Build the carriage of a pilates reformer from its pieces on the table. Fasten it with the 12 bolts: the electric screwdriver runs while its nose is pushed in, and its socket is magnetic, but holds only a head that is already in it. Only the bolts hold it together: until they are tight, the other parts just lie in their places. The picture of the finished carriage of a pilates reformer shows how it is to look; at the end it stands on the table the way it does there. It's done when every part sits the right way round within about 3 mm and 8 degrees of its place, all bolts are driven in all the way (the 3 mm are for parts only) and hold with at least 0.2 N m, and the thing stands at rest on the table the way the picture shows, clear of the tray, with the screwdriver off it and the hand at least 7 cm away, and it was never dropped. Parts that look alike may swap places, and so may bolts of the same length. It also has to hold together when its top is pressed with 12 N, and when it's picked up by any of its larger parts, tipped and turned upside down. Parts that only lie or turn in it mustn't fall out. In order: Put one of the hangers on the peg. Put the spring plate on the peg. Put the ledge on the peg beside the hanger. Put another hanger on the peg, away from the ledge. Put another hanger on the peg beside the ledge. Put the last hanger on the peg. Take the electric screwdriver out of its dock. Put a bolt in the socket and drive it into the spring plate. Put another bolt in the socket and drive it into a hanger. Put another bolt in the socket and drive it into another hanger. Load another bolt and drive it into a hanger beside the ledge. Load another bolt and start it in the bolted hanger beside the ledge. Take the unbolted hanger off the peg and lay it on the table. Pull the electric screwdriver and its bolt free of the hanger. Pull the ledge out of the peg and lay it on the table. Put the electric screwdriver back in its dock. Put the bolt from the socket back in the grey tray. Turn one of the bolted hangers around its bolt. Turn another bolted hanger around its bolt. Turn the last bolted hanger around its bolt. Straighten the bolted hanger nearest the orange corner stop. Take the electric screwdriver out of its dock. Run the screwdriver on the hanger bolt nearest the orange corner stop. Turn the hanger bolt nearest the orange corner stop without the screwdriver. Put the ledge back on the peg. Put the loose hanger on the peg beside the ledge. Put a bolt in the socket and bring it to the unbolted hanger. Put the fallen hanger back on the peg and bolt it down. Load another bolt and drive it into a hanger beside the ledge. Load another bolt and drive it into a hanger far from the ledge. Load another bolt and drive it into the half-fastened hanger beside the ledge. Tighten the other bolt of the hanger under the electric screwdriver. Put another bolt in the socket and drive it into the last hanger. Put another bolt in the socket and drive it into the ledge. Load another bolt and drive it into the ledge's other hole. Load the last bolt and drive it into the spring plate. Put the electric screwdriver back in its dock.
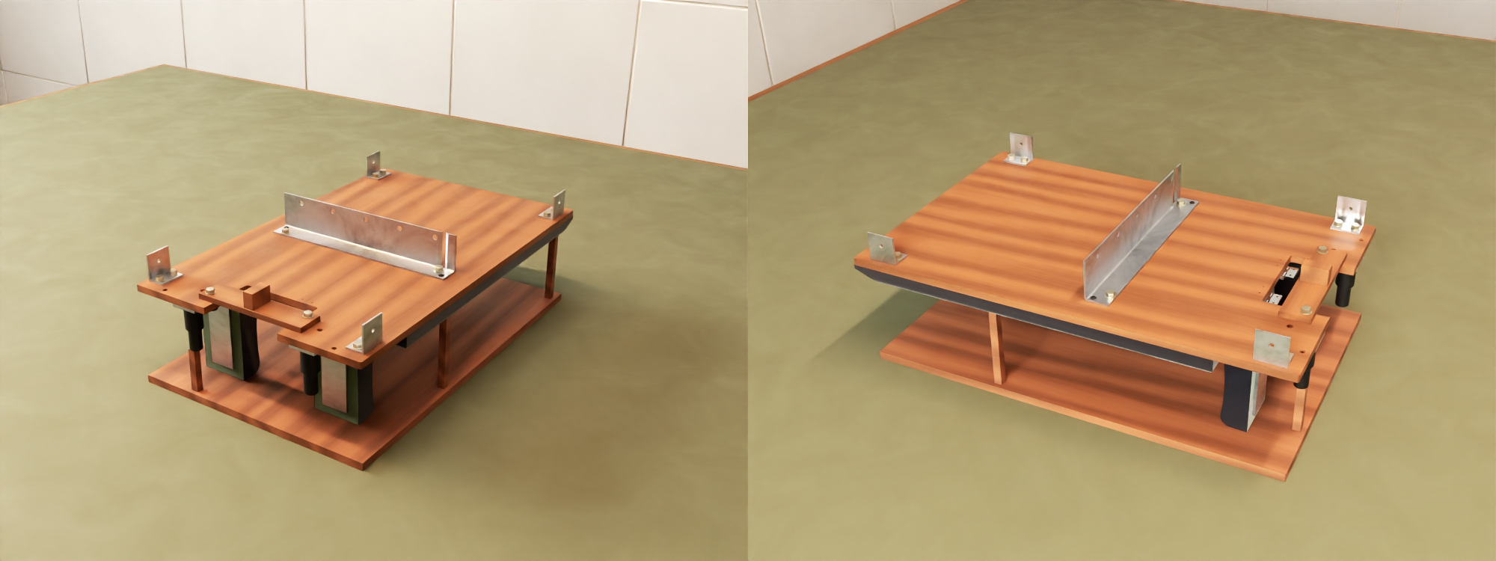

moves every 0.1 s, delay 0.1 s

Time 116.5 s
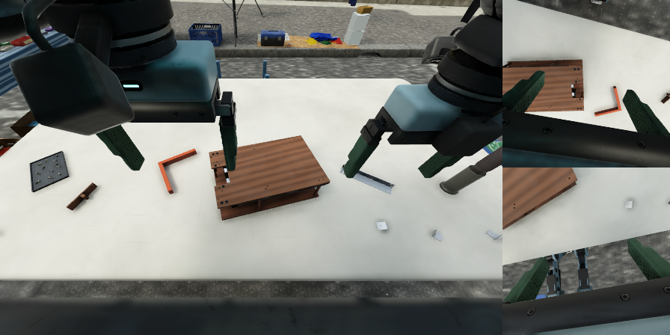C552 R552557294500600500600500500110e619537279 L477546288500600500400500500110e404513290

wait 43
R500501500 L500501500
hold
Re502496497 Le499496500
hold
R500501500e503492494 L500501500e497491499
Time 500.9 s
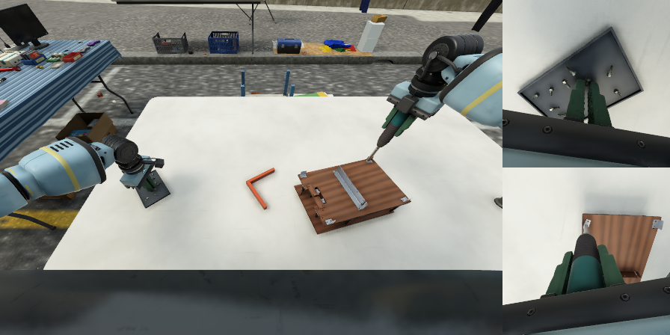C551 R614593359500600500549500413033e621548282 L408649341500600499487499401007e380566275

L500501501
L500501500
L500502500
hold
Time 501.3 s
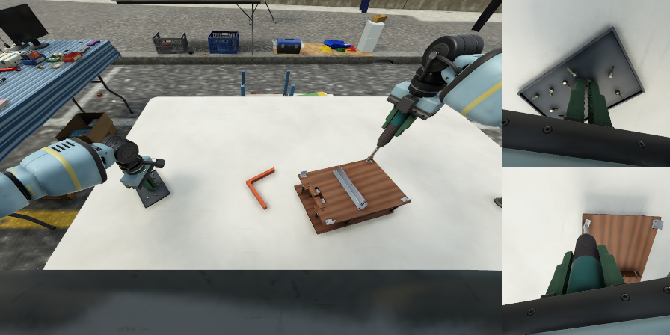C551 R614593359500600500549500413033e621548282 L408649341500600500487500401007e381566275

L500500500
hold
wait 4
L500500500500500500497
L500500499
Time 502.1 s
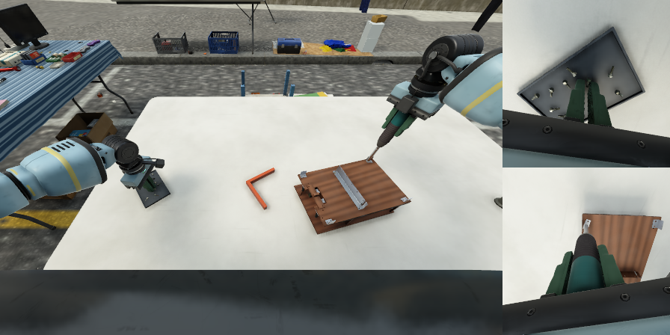C551 R614593359500600500549500413033e621548282 L408649341500600499487499401005e381566275

hold
hold
hold
hold
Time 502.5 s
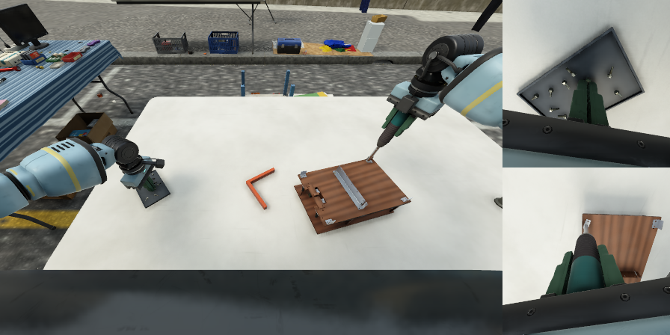C551 R614593359500600500549500413033e621548282 L408649341500600499487499401002e381566275

hold
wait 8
R500497500 L500498500
R500494500 L500493500
R500491500 L504487499500500499500
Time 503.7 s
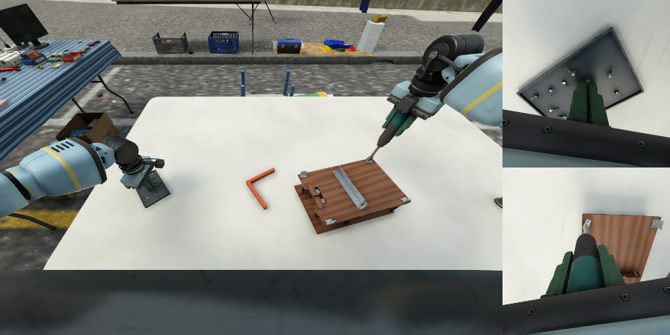C551 R614592359500600500549500413033e621547282 L408647341500600499487499401002e380566275

R500488499 L511482497498501496500
R499487499 L523481493495503492500
R498488500 L536484489493504487500
R492490498 L546488487491506482500
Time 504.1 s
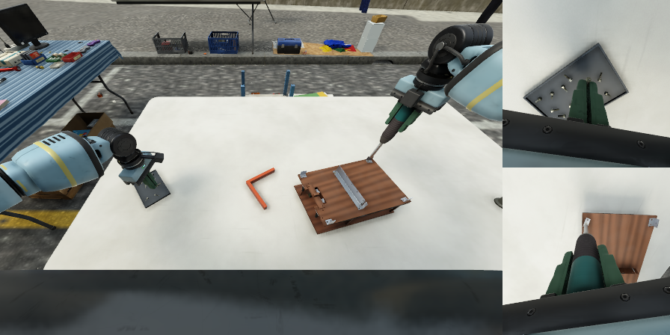C551 R614587358500600500549500413033e621545283 L417640338511599493483495402002e380565275

R483490495 L548491487489506479500
R472491491 L548491487489507476500e512509508
R462493487 L547490486489507475500
R455495484 L545489485489507474500
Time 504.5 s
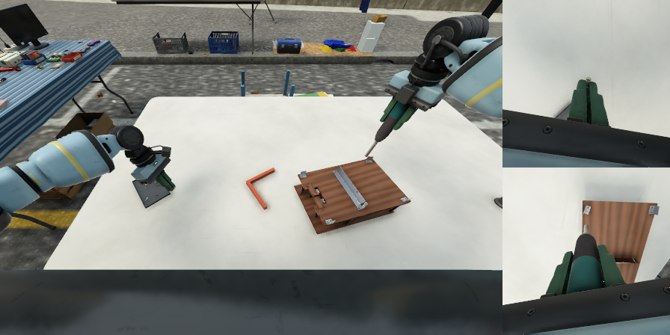C551 R600584354500600500549500413033e622545282 L440635332545585473468487406002e385569278

R452496484 L545490486490506473500
R451496484 L544489487491505473500
R451496483e494498506 L545489487491505473500
R452496483e493493507 L545489488492505473500
